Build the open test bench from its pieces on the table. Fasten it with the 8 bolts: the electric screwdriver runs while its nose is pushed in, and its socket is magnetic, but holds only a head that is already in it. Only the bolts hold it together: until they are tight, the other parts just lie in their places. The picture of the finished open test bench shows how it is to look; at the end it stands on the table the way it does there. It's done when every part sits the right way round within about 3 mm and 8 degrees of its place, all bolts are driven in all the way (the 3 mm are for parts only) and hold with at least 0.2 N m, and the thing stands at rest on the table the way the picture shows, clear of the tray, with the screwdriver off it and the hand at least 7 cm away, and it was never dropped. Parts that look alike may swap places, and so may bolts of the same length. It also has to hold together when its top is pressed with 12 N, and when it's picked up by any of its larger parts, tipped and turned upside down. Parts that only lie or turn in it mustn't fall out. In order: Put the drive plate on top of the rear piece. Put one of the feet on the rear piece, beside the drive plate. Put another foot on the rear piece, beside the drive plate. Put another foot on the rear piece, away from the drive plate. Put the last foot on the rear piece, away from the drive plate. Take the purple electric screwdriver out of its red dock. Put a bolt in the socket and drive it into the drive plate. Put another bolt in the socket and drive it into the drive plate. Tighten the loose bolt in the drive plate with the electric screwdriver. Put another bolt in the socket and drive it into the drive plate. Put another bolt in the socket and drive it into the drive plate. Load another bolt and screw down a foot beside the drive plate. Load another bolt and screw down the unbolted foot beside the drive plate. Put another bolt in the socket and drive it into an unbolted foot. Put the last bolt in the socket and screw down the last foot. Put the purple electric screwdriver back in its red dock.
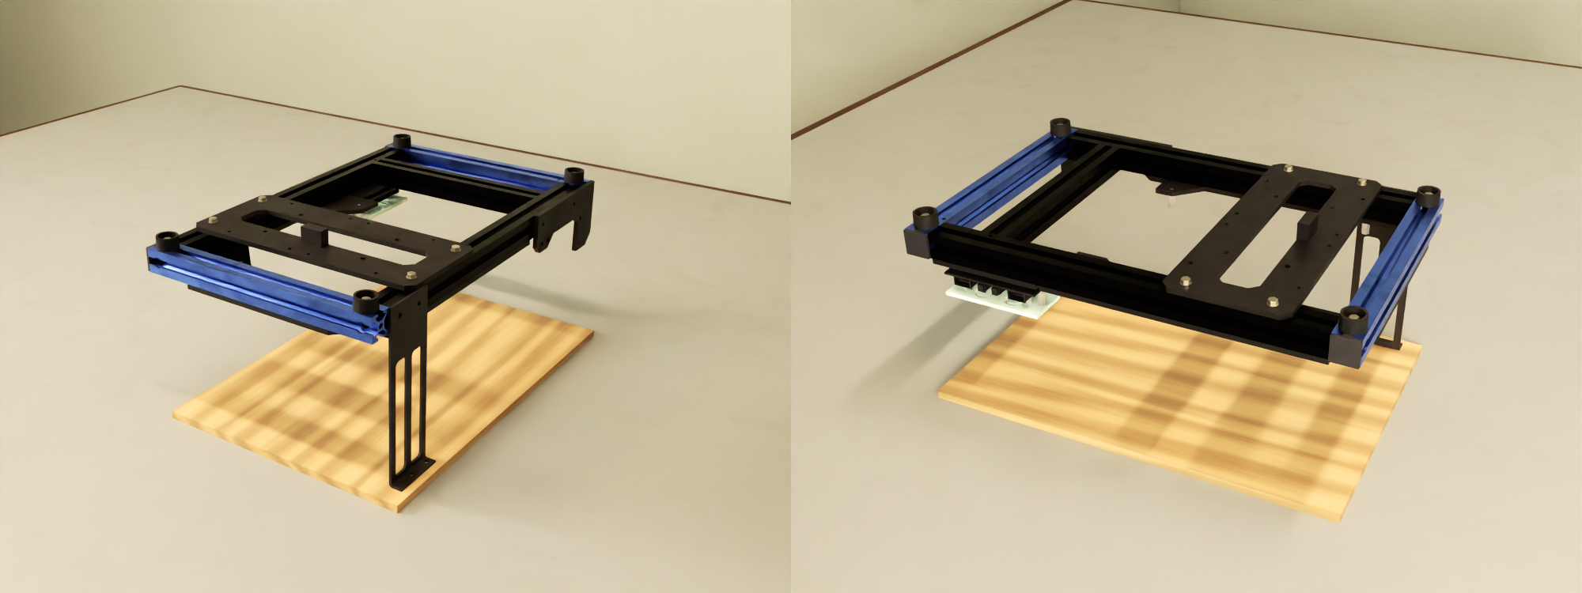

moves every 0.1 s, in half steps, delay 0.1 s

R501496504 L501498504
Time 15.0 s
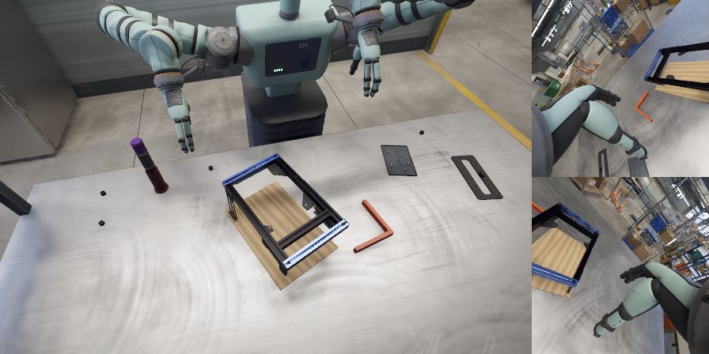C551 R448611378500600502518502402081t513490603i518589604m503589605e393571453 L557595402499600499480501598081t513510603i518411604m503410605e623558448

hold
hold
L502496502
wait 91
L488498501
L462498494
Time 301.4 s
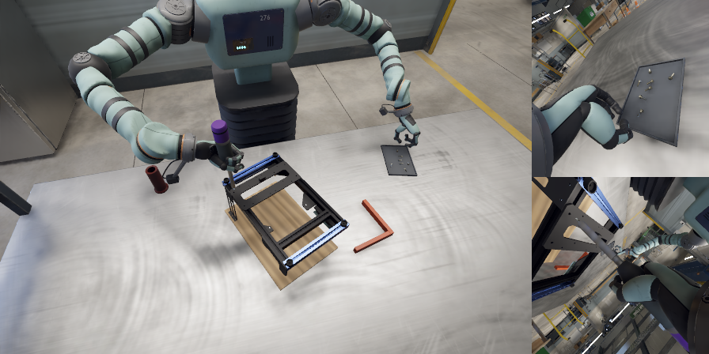C551 R483614349581520444553519583000t531555585i516528562m505527562e388584407 L622681432490599488427501568006t515473590i515448592m506463562e608617524

R496502499
R496504501
R498506500
R498504502
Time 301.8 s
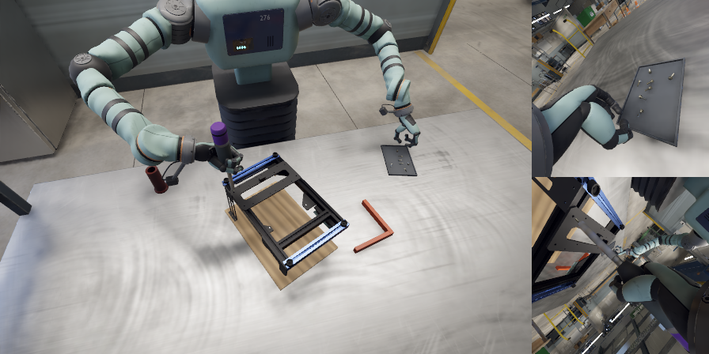C551 R482616349581520444553519583000t531555585i516528562m504527562e388585407 L622681432490599488427501568006t515473590i515448592m506463562e608617524

R498502502
R498502502m501512485
hold
R497498503
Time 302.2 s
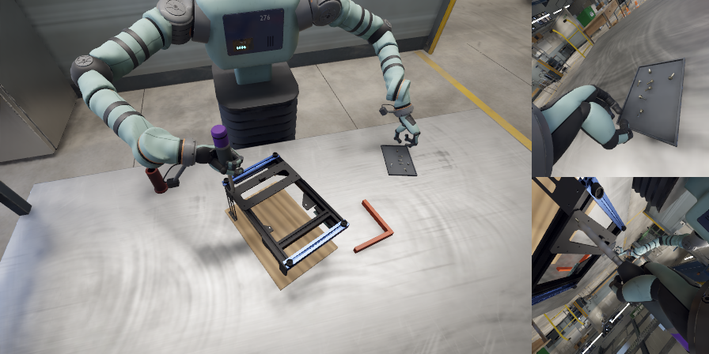C551 R482617349581520444553519583000t531555585i516528562m504527562e389586407 L622681432490599488427501568006t515473590i515448592m506463562e608617524

R497498503
Rt497507496
hold
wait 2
Re500520502
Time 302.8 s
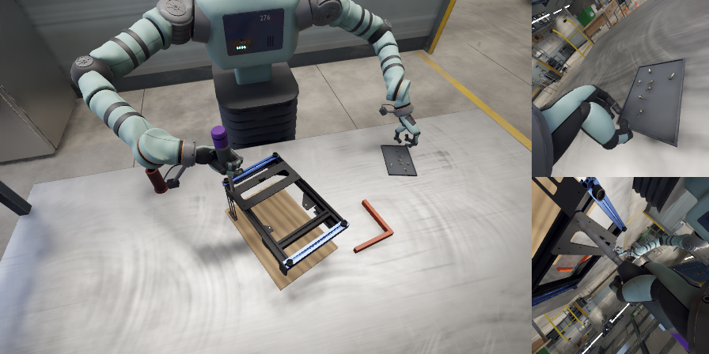C551 R482618349581520444553519583000t531555586i516528562m505527562e389587407 L622681432490599488427501568006t515473590i515448592m506463562e608617524

hold
hold
hold
hold
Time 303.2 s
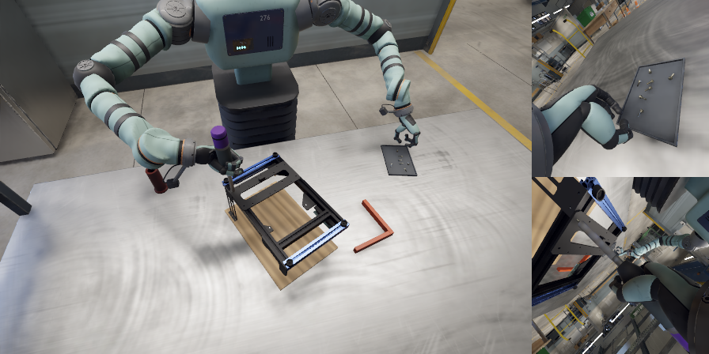C551 R482618349581520444553519583000t531555586i516528562m505527562e388589407 L622681432490599488427501568006t515473590i515448592m506463562e608617524

Rm500513485
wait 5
Rm499513485
hold
hold
R498494502
R501494504
hold
R501498504
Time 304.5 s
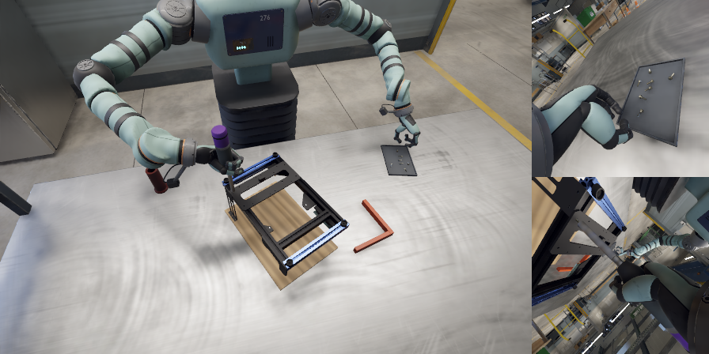C551 R482618349581520444553519583000t531555586i516528562m504527562e388589407 L622681432490599488427501568006t515473590i515448592m506463562e608617524

R501498504m501512485
Rt498507495
R498500502
hold
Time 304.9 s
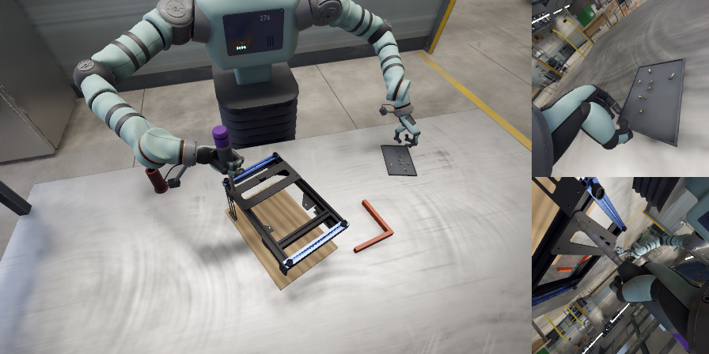C551 R483618349581520444553519583000t531555585i516528562m505527562e389589407 L622681432490599488427501568006t515473590i515448592m506463562e608617524

R498498502
R498498502
R498500502
hold
hold
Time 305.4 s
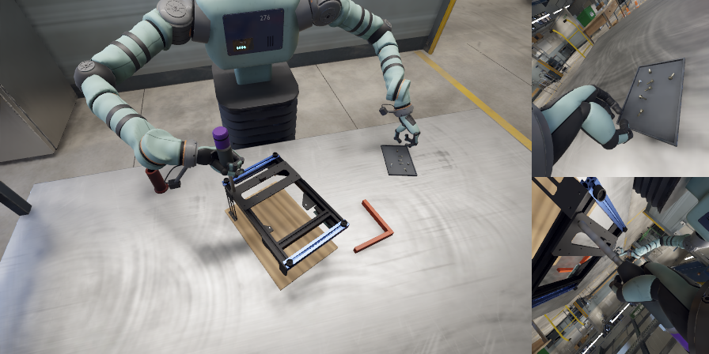C551 R483619349581520444553519583000t531555585i516528562m505527562e389590407 L622681432490599488427501568006t515473590i515448592m506463562e608617524

hold
hold
Re501526504
hold
hold
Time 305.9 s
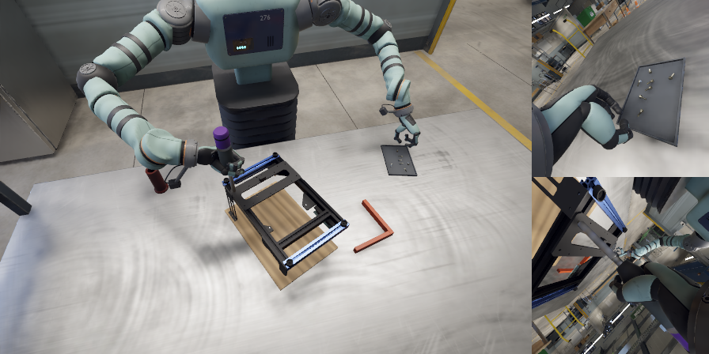C551 R483619349581521445552519583000t531555585i516528562m505527562e389592407 L622681432490599488427501568006t515473590i515448592m506463562e608617524

hold
hold
Rm500513485
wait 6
Rt497507496
hold
hold
R498500502
R498502502
R498504502
R498506500
hold
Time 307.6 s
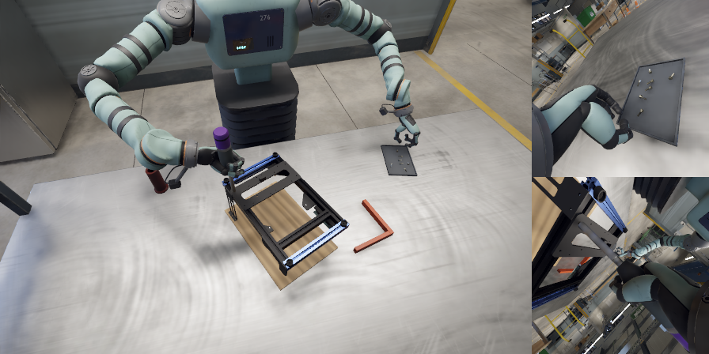C551 R483619349581521444552519583000t531555585i516528562m505527562e389593407 L622681432490599488427501568006t515473590i515448592m506463562e608617524

R500504500
hold
R498504502
hold
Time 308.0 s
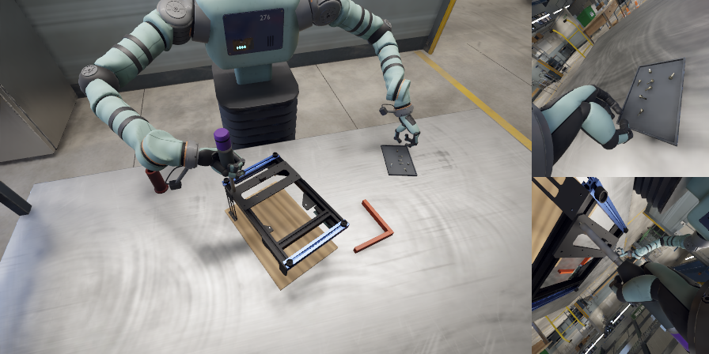C551 R483620349580521444552519583000t531555585i516528562m505527562e389593407 L622681432490599487427501568006t515473590i515448592m506463562e608617524

Rt498507496
hold
hold
hold
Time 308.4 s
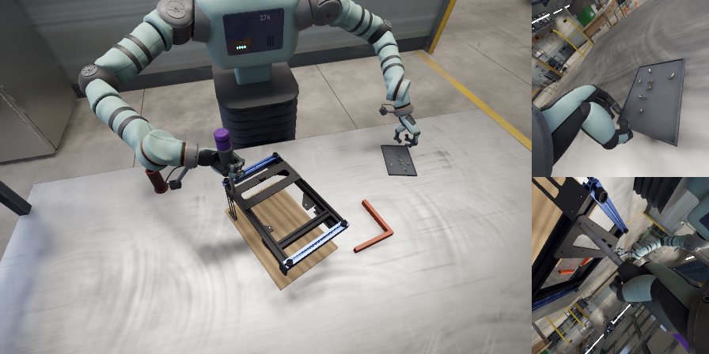C551 R483620349580521444552519583000t531555586i516528562m505527562e389593407 L622681432490599487427501568006t515473590i515448592m506463562e608617524

hold
hold
Ri502509480
hold
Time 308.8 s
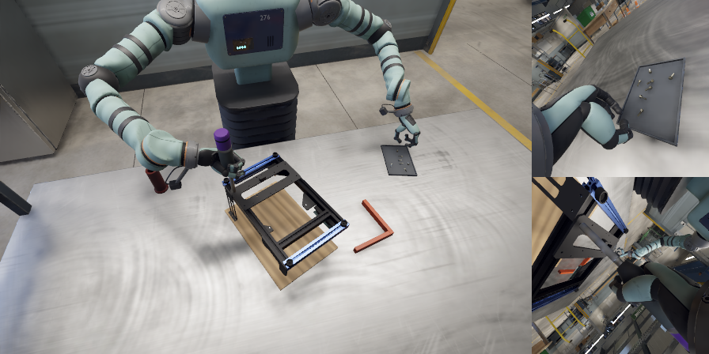C551 R483620349580521445552519583000t531555586i516528562m505527562e389593407 L622681432490599487427501568006t515473590i515448592m506463562e608617524

R498504500
hold
hold
hold
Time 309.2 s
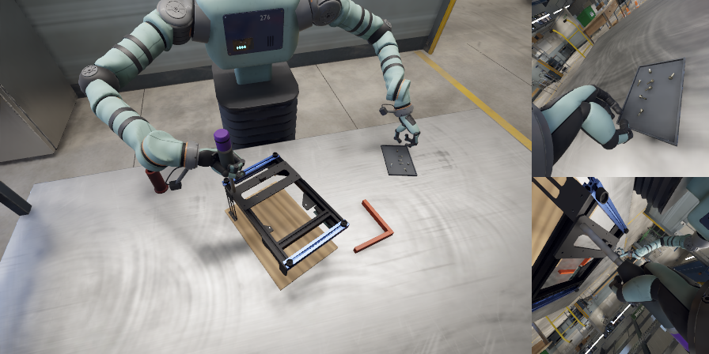C551 R483620349580521445552519583000t531555586i516528562m505527562e389593407 L622681432490599487427501568006t515473590i515448592m506463562e608617524

hold
hold
hold
Re501526506
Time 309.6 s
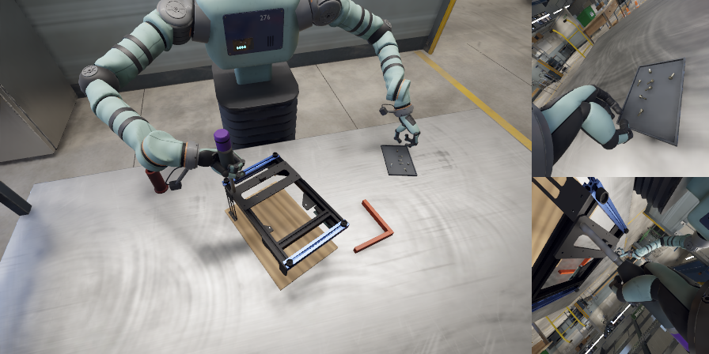C551 R483620349580521444552519583000t531555586i516528562m505527562e389593407 L622681432490599487427501568006t515473590i515448592m506463562e608617524

R497494503
R495476503
R495468503
R497474503
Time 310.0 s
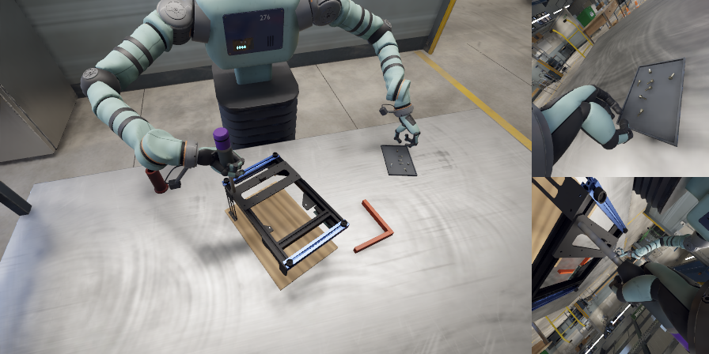C551 R483619349581521445552519583000t531555586i516528562m505527562e389595408 L622681432490599488427501568006t515473590i515448592m506463562e608617524

hold
hold
hold
hold
